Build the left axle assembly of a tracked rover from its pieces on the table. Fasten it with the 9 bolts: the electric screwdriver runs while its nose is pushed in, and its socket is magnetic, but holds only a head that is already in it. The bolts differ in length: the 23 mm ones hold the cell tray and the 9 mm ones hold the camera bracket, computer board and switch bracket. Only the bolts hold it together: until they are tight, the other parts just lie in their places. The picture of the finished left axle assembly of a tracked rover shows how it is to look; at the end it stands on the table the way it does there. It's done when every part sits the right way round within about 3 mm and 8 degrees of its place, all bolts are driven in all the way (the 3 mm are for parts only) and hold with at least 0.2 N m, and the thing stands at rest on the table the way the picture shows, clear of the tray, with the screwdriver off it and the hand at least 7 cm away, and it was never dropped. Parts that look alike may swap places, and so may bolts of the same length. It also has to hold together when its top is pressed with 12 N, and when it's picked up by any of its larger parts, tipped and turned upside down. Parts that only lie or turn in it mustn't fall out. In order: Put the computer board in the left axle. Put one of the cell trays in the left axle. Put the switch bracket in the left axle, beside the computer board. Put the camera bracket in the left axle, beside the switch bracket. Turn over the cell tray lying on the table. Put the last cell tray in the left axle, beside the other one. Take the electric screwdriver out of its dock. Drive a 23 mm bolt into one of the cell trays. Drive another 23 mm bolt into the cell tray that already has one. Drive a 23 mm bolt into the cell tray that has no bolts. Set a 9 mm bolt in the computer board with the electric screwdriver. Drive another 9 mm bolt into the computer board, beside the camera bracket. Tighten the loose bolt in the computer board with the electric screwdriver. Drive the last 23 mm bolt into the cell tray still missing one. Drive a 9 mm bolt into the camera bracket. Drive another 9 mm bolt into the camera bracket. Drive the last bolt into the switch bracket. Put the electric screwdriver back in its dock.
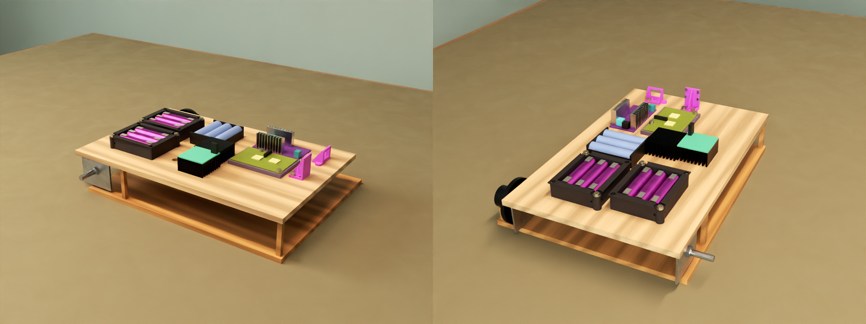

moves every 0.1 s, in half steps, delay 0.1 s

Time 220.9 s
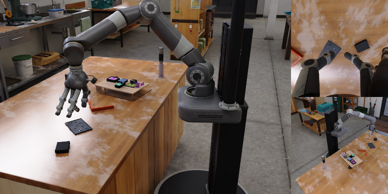C523 R418646570501600500457501410029t500473676i530624657m500525678r470625657e501545612

R503500478500496500500 B504499448
R501500478500496500500 B504500453
R501498474500496500500e494504496 B503500459
R501498472500494500500 B502500465
R501500472500494500500 B502500471
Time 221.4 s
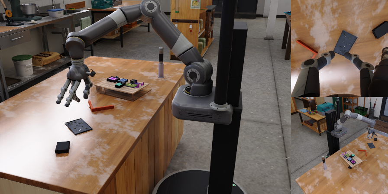C523 R414646595501600500444501417029t500473676i530624657m500525678r470625657e503545626

R501500470500494500500 B502500477
R499500470 B501500484
R498500468500494500500 B500500490
R500500466500494500500
R499500470500494500500
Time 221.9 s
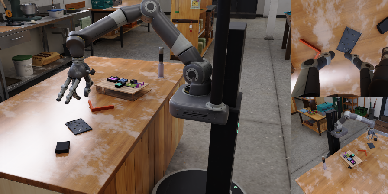C523 R414646599501600500442500419029t500473676i530624657m500525678r470625657e503546629

R499500476
R499500486500498500500
R502498494
R500498498
hold
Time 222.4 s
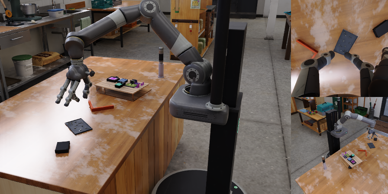C523 R414646594501600500444501417029t500473676i530624657m500525678r470625657e502546627

hold
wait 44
Rt500496499m500504500
R498502500500502500500t500491499m500509500
R498506500500506500500t500496499m500503500
R496510500500512500500t500490500m500509500
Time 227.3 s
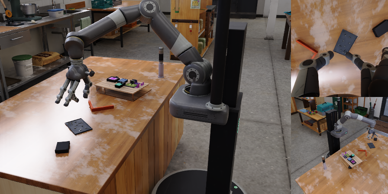C523 R413647594501600500443501418039t500468676i530624657m500531678r470625657e501546627

R494512498500516500500t500495500m500504500
R492514498500516500500t500488500m500512500
R490514500500516500500t500482500m500517500
R490514500500516500500t500478500m500521500
R492514500500516502500t500498500m500501500
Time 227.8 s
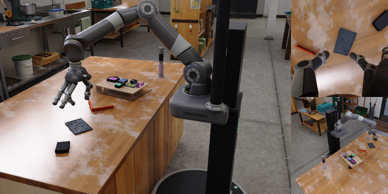C523 R411650594501600500432501427070t500453676i530624657m500546678r470625657e499548626

R492514498500516502500t500496500m500503500
R492514498500516500500t500495500m500504500
R490516500500518500500t500484500m500516500
R490516500500520500500t500497500m500503500
R488518499500524502500t500493500m500506500
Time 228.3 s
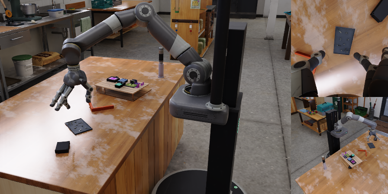C523 R409655594501600500420501439096t500440676i530624657m500559679r470625657e496550625

R486522499500528502500t500488500m500511500
R488520501500524500500t500479500m500521500
R492514498500516500500t500473499m500526499
R496506500t500481501m500521499
hold
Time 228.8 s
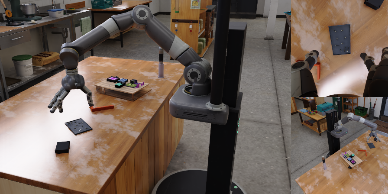C523 R405659594501600500410501457143t500417676i530624657m500583679r470625657e493553623

hold
Rt500496499
hold
R500500500
R500510500e500512504
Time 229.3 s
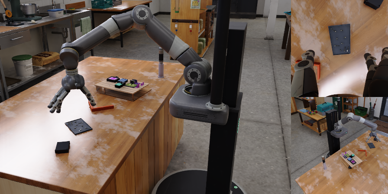C523 R405659594501600500410500456152t500408676i530624657m500591678r470625657e493553623

R500526500e500528504
R500542500e500542502
R500548500e500550500
R500546500e502550500
R500540502e502542500
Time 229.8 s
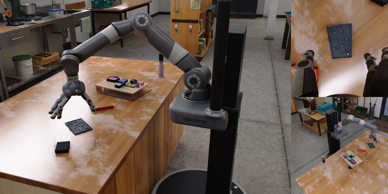C523 R405669594501600500410501456152t500407676i530624657m500591678r470625657e492561624

R500526502
hold
hold
hold
hold
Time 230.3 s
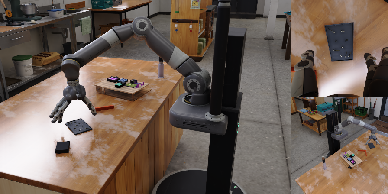C523 R405673594500600500410500456152t500407676i530624657m500591678r470625657e492567624

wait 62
Rt500501500m500499500
R500500494500502500500t500505500m500495500
R499498486m500495500
R496498468500506500500m500498500
R493500446500510500500t500507502i500498502m500488503r500497502
R490500426500512500500t500515504i500493506m500475505r500493506
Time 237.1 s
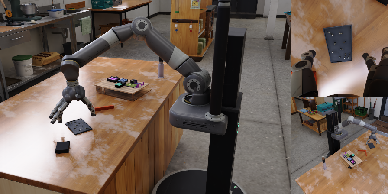C523 R405673590501600500409500459150t500412676i530624657m500586678r470625657e491567622

R488498414500514500500t500526506m500458505r500493506
R488496408500516500500t500523504i500492506m500466502r500492506
R489498406500516502500t500524501i500492506m500467497r500492506
R489498406500516502500t500515498i500492506m500486497r500492506
R491498404500516500500t500537489i500492505m500465484r500492505e478522449
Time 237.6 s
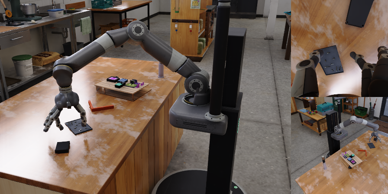C523 R402673567501600500404501472079t500438682i530615665m500541683r470614665e486570609

R492500408500514500500t500502495i500512490m500515497r500512490
R492502414498514502500t500497496i500514489
R495500434498510502500r500512491
R496500462500506500500i500505496r500505496
R497500484i500502498m500504500r500502498
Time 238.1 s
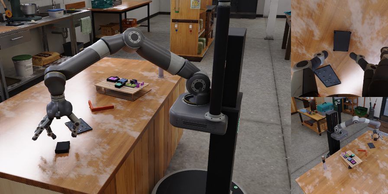C523 R400673544501600500401500485072t500450676i530622659m500546678r470622658e481576595

hold
R500500500
Rr500501500
hold
hold
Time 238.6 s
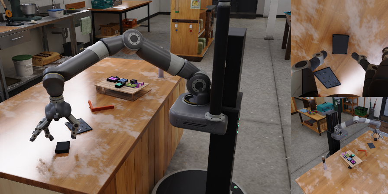C523 R399673542501600500401500486077t500448676i530624657m500549678r470625656e480577593

hold
hold
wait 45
R500504500
R498510500
R498520500
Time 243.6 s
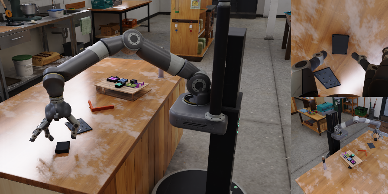C523 R399674542501600500401500486077t500448676i530624657m500549678r470625657e480577593

R498528500
R498528500
R498522500
R500516500
R502512502
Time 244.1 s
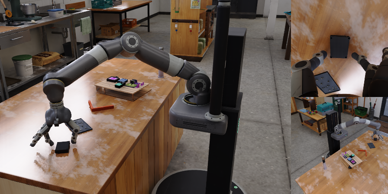C523 R398680542501600500401501486077t500448676i530624657m500549678r470625657e478580593

R500506502
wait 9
Rt500502500m500498500
Rt500505500m500495500
hold
Rt500505500m500495500
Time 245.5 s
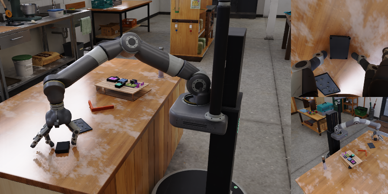C523 R398681542500600500401500486074t500450676i530624657m500548678r470625657e478581593

Rt500505500m500495500
Rt500505500m500495500
Rt500505500m500495500
Rt500505500m500495500
Rt500505500m500495500
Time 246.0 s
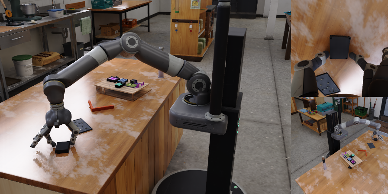C523 R398681542501600500401500486060t500457676i530624657m500540678r470625657e478581593

Rt500505500m500495500
Rt500500499m500495500
Rt500501500m500498500
Rt500503499i500497503m500495499r500497502
Ri500495504m500496499r500495504
Rt500504500i500494505r500495505
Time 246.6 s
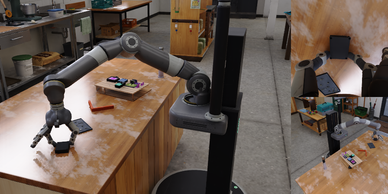C523 R398681542500600500401500486053t500459676i530623658m500536678r470623659e478581593

Ri500493505m500496499r500492506
Ri500495504r500492506
Ri500495504r500493505
Rt500504499i500496503r500496503
R502490496i500495504
